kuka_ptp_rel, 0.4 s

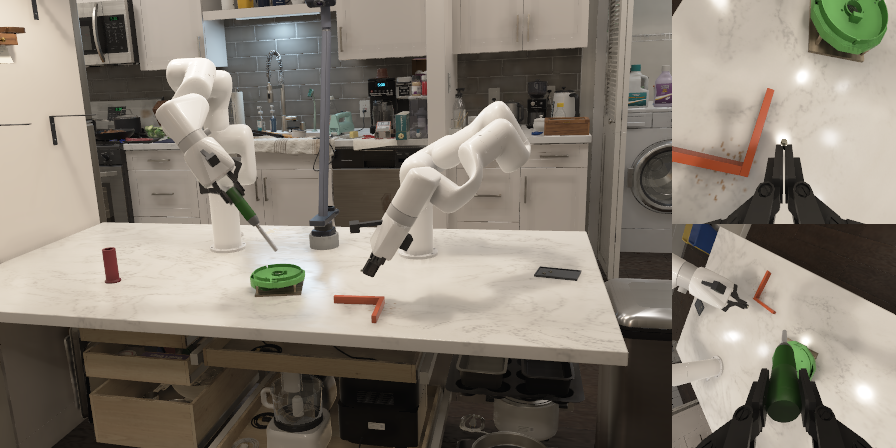R joints 14 1 2 113 40 62 -36, 525 -77 293, 1 59 -80, 55 -67 -49, 30. L joints 92 -61 -96 135 -42 49 -44, 479 275 90, -1 -51 -86, -93 -31 19, 2. Camera 2055 645 603, -93 -27 -24, -27 96 -5

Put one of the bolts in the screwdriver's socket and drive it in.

R: GRIP(20.4)
L: PTP_REL {A1 12.44, A2 -3.21, A3 -2.94, A4 -3.48, A5 -2.13, A6 -5.82, A7 -1.82}
L: GRIP(0.4)
